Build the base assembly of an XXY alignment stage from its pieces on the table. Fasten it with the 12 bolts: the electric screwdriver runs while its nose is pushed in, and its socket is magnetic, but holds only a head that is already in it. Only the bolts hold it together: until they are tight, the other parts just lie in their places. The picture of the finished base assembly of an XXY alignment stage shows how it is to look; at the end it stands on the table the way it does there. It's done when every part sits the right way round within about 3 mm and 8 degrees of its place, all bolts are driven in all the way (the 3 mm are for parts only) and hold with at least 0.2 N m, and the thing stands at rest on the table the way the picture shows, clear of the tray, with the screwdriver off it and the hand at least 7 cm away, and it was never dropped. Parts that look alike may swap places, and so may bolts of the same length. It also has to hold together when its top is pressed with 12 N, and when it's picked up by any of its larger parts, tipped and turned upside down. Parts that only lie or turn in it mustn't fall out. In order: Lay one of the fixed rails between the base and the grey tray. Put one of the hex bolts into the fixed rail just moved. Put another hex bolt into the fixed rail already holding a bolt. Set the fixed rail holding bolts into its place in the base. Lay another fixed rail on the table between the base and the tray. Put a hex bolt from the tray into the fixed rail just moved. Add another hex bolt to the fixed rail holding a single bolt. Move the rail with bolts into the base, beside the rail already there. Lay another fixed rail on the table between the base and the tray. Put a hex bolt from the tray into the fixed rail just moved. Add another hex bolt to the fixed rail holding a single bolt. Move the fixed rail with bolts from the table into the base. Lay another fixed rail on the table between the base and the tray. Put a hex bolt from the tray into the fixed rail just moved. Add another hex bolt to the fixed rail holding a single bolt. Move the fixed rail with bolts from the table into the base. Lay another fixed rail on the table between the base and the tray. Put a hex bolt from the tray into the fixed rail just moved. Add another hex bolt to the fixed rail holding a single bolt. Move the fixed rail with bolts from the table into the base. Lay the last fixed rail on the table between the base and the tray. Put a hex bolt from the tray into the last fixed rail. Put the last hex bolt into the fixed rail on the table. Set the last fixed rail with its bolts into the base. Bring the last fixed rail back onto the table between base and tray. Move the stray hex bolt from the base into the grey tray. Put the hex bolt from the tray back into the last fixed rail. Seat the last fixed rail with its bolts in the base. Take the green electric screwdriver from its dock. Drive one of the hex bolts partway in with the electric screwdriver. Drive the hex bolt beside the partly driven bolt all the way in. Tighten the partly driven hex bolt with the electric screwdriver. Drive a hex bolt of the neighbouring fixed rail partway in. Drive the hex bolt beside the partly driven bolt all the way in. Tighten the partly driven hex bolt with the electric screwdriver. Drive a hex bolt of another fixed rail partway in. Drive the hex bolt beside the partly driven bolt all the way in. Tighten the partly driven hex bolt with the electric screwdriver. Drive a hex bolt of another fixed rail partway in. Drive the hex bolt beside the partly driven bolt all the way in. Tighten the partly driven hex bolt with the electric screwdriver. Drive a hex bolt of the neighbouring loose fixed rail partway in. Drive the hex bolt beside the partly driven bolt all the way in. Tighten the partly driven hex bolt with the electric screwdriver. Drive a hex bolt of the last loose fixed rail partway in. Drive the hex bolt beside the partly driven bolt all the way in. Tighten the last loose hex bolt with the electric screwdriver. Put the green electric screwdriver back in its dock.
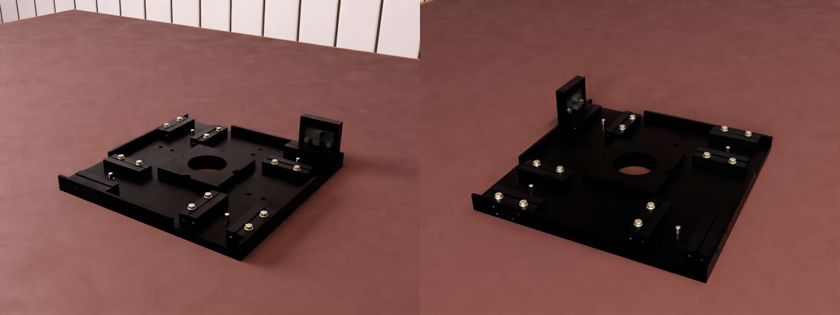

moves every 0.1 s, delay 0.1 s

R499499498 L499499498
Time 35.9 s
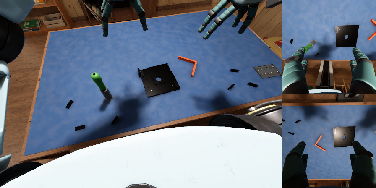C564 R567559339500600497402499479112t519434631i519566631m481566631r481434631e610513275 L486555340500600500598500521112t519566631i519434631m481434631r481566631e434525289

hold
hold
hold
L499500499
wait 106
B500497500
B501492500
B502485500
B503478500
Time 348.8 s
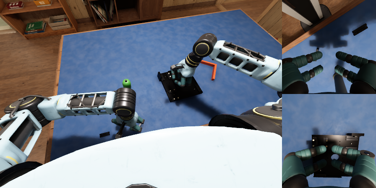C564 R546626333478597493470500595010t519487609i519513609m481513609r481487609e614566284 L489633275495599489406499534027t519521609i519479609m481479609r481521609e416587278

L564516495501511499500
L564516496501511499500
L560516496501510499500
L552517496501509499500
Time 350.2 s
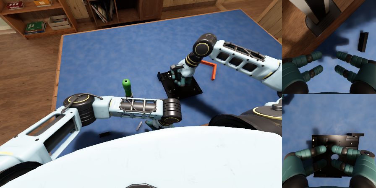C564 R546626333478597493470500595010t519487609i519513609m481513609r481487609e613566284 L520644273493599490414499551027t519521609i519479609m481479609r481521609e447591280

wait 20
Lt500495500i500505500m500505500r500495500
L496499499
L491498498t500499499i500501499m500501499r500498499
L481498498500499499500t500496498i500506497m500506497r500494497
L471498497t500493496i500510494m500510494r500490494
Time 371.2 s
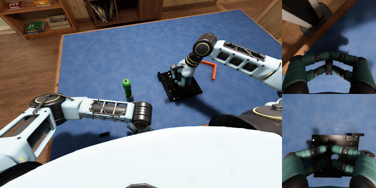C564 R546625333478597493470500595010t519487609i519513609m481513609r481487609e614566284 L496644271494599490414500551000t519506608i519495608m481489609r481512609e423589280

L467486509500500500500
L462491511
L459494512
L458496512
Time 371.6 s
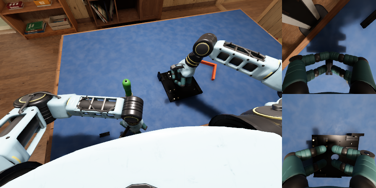C564 R546625333478597493470500595010t519487609i519513609m481513609r481487609e614566284 L487639274494599490414500551000t519506608i519495608m481489609r481512609e414585279

L457497513
L457497514
L456497514
L457496514
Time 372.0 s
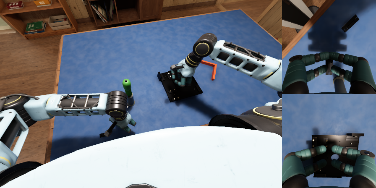C564 R546625333477597493470500595010t519487609i519513609m481513609r481487609e614566284 L474638278494599490414500551000t519506608i519495608m481489609r481512609e402580274

L459496516
L463496520
L467495525
L470495529
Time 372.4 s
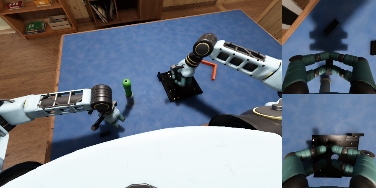C564 R546625333478597493470500595010t519487609i519513609m481513609r481487609e614566284 L460637284494599490414500551000t519506608i519495608m481489609r481512609e390574267

L472494532
L474494534
L475493536
L476493537e497487503
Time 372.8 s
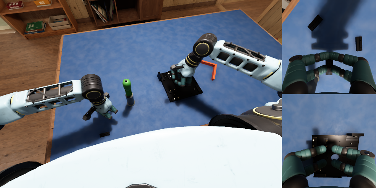C564 R546625333478597493470500595010t519487609i519513609m481513609r481487609e614566284 L452635294494599490414500551000t519506608i519495608m481489609r481512609e388571266

L476492538
L476492538
L475492537
L475492537
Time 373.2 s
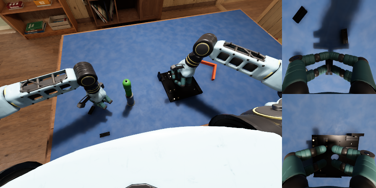C564 R546626333478597493470500595010t519487609i519513609m481513609r481487609e614566284 L445633306494599490414500551000t519506608i519495608m481489609r481512609e387567267

L474492538
L473492539
L473492540
L472492542
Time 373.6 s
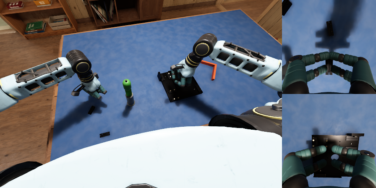C564 R546626333478597493470500595010t519487609i519513609m481513609r481487609e614566284 L437631318494599489414500551000t519506608i519495608m481489609r481512609e389566269

L471491543
L471491544
L473492541
L475493536
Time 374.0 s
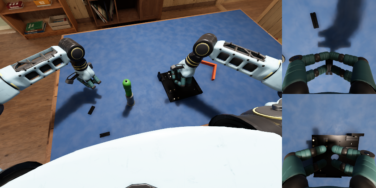C564 R546626333478597493470500595010t519487609i519513609m481513609r481487609e614566284 L428629332494599489414501551000t519506608i519495608m481489609r481512609e392564274

L481494528
L486496520
L492497512
hold
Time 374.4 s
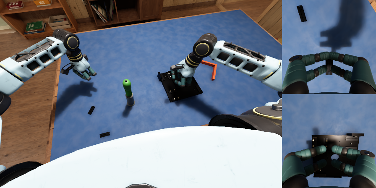C564 R546626333478597493470500595010t519487609i519513609m481513609r481487609e614566283 L422627340494599489414501551000t519506608i519495608m481489609r481512609e395564276

hold
hold
hold
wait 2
B500498500
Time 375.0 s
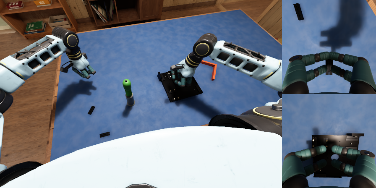C564 R546626333478597493470500595010t519487609i519513609m481513609r481487609e614566283 L421627342494599490414500551000t519506608i519495608m481489609r481512609e396563277

B500494500
B500488500
L501499499 B500481500
B500474500
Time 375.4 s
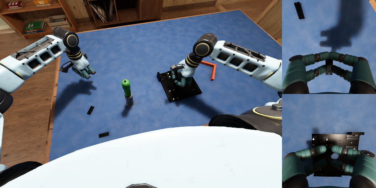C564 R548625333478597493470500595010t519487609i519513609m481513609r481487609e618566284 L423627342494599490414500551000t519506608i519495608m481489609r481512609e400563278

B500468500
B500462500
B501457500
B501452500
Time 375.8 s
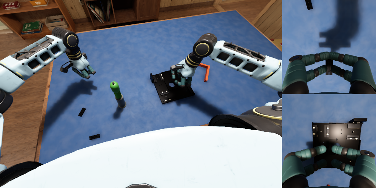C564 R550625332478597493469500595010t519487609i519513609m481513609r481487609e619565283 L425626340494599490414500551000t519506608i519495608m481489609r481512609e401562275

B500448500
B500443500
B500439499
B500436499
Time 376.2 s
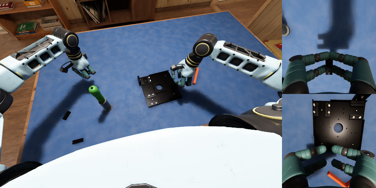C564 R557625334478597493469500595010t519487609i519513609m481513609r481487609e629565286 L433626342494599490414500551000t519506608i519495608m481489609r481512609e411562278

B500434500
B501432500
B501430500
B500429500
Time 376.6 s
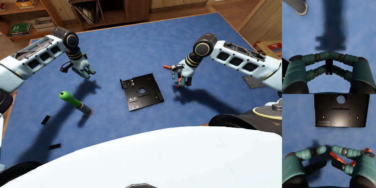C564 R548630332478597493470500595010t519487609i519513609m481513609r481487609e616570283 L423631341494599490414500551000t519506608i519495608m481489609r481512609e398568277

B500429500
B500430500
B501431500
B501432500
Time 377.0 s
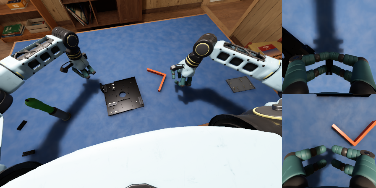C564 R556625332478597493469500595010t519487609i519513609m481513609r481487609e628565284 L431626341494599490414500551000t519506608i519495608m481489609r481512609e409563277

B501434499
B500437499
B500440500
B500444500
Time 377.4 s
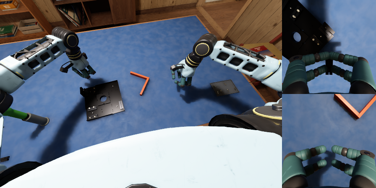C564 R552624334478597493469500595010t519487609i519513609m481513609r481487609e624564286 L428625342494599490414500550000t519506608i519495608m481489609r481512609e405562277

B500449500
B500454500
B501458500
B501463500
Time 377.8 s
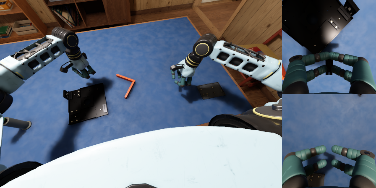C564 R555625333477597493472500596010t519487609i519513609m481513609r481487609e624565282 L431627344494599490415500553000t519506608i519495608m481489609r481512609e406563281

B500470500
B500476500
B500482500
B500488500
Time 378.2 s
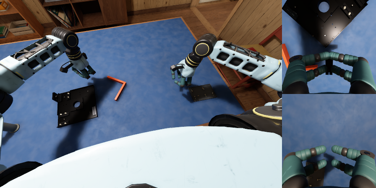C564 R552623328478597493469500595010t519487609i519513609m481513609r481487609e621563279 L427624336494599490414500551000t519506608i519495608m481489609r481512609e402561272

hold
hold
hold
hold
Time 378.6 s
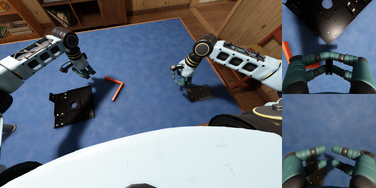C565 R546625329478597493469500595010t519487609i519513609m481513609r481487609e614565280 L421627338494599490414500551000t519506608i519495608m481489609r481512609e395563273

hold
hold
hold
hold
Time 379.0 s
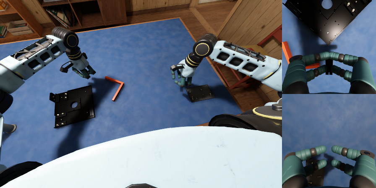C565 R546626330478597493470500595010t519487609i519513609m481513609r481487609e615565280 L422627338494599490414500551000t519506608i519495608m481489609r481512609e396563274

hold
hold
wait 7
L503500498500501500500
L507501497500502500500
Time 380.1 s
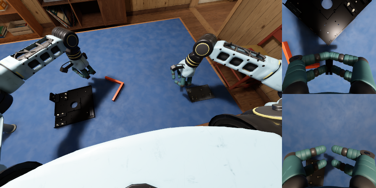C565 R546625330478597493469500595010t519487609i519513609m481513609r481487609e615565280 L422627338494599490414500551000t519506608i519495608m481489609r481512609e396563274

L516503494500505500500
L525505492500508500500
L537507488500512500500
L547509485500515500500
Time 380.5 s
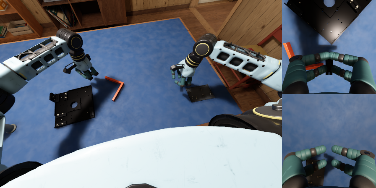C565 R546625330478597493469500595010t519487609i519513609m481513609r481487609e615565280 L428628337493599491418500557000t519506608i519495608m481489609r481512609e398564274

L556511484500517500500
L561512484500518500500
L564513484500519499500
L564514483500520499500
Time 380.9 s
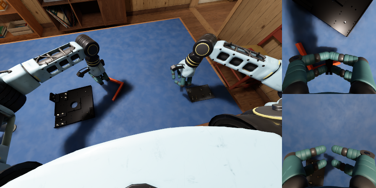C565 R546625330478597493469500595010t519487609i519513609m481513609r481487609e615565280 L444631333491599492428499570000t519506608i519495608m481489609r481512609e401567277

L564514482500520499500e531508515
L563512481500520499500
L562511481500520499500
L562511480500520499500
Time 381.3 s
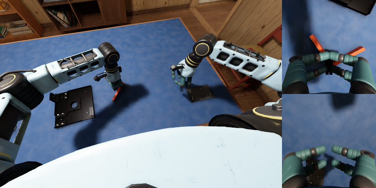C565 R546626330478597493469500595010t519487609i519513609m481513609r481487609e614565280 L466636327490599494447500585000t519506608i519495608m481489609r481512609e413570282

L562512479500519500500
L561514480500519500500
L556515483500517499500
L548516485501515499500
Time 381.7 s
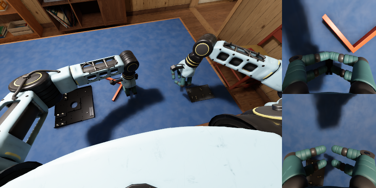C565 R546626330478597493469500595010t519487609i519513609m481513609r481487609e614565280 L485641321488599495465500594000t519506608i519495608m481489609r481512609e426573286

L537516489501512499500
L527517491501509499500
L518516494
L510515496
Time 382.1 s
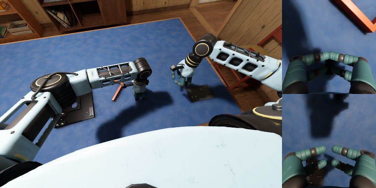C565 R546626330478597493469500595010t519487609i519513609m481513609r481487609e614566280 L495646319488599497476500597000t519506608i519495608m481489609r481512609e435576286

L504512497
L501509499
L500506499
L500504499
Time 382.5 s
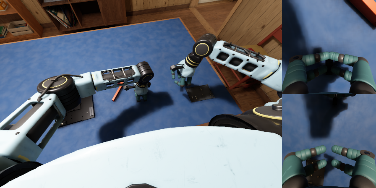C565 R546626330478597493469500595010t519487609i519513609m481513609r481487609e614566280 L496650318489599497477500597000t519506608i519495608m481489609r481512609e436577285

hold
hold
L500500499
hold
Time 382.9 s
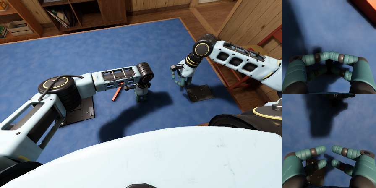C565 R546626330478597493469500595010t519487609i519513609m481513609r481487609e614566280 L496650318489599497477500597000t519506608i519495608m481489609r481512609e437578285

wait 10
Ri500499500 Lr500489492
R502500499500496500500t500502499i500497498m500497498r500503498 Lt500499498i500503496m500507494r500493495
R506502500500492500500t500504497i500493496m500493496r500507496 Lt500508500i500493500m500498498r500502498
R513505501500484500500t500507495i500491493m500490493r500510493 Lt500512501i500485502m500491500r500508501
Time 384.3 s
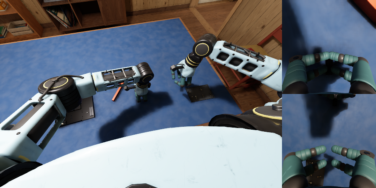C565 R546626330478597493469500595009t519487609i519512609m481513609r481487609e614566280 L496650318489599498477500597000t519506608i519495608m481489609r481512609e437578285

R520507503500476500500t500505497i500492495m500492495r500508495 Lt500513501i500485502m500490500r500509500
R527510504500466500500t500498502i500504503m500504503r500497503 Lt500509501r500508501
R533512505500460500500
R536514506501456500500t500497503i500505504 L499497499r500501500
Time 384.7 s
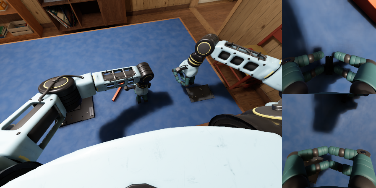C565 R552628331480597487444500583000t519491607i519507606m481508606r481492606e615565280 L496650318489599497477500597024t519520609i519480609m481480609r481520609e437578285

R538514506501454500500m500502502 L499493499
R538515506501453499500 L499487498
R537515506500453499500 L497481497500499501500
R537515506500453499500 L491475495500497501500e488487505
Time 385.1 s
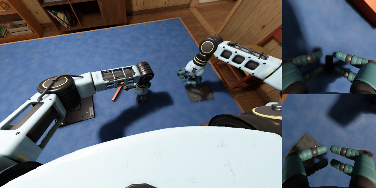C565 R564633332488597480412499547006t519489609i519511609m481511609r481489609e614565280 L496648318489599498477500597026t519521609i519479609m481479609r481521609e436577286

R537514506500453499500 L482470494499494501500
R538514505501452499500 L470468491499490501500
R538514505501453499500 L459468488499486502500
R535512505501456499500 L450469485499483502500
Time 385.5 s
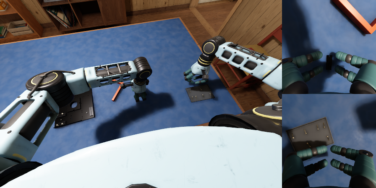C565 R574637333498597476400499505006t519489609i519511609m481511609r481489609e614566280 L492640317488599497472500596026t519521609i519479609m481479609r481521609e430573286

R531510505500462499500 L445470483498481503500
R524507504500470499500 L442471482498480503500
R517505503500479499500 L441471483498480503500
R510502501501487500500 L440471482498479503500
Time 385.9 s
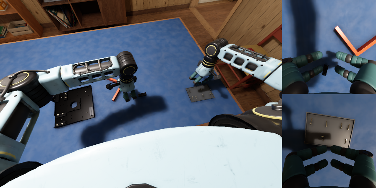C565 R584641334508597478407499463006t519489609i519511609m481511609r481489609e615565279 L476631312487599494454499589026t519521609i519479609m481479609r481521609e415570283

L438472482497479503500
L437472481497479503500
L438473482497479502500
R499499499500500499500 L443474483497481502500e461483468
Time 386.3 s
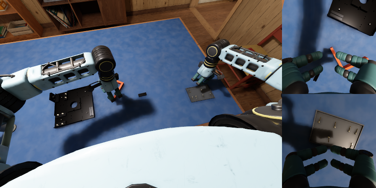C565 R587641335510597479412499453006t519489609i519511609m481511609r481489609e615565279 L456621307487599489434499575026t519521609i519479609m481479609r481521609e395565272

L450477485497483502500
L461481488498487502500
L472486491498490501500
hold
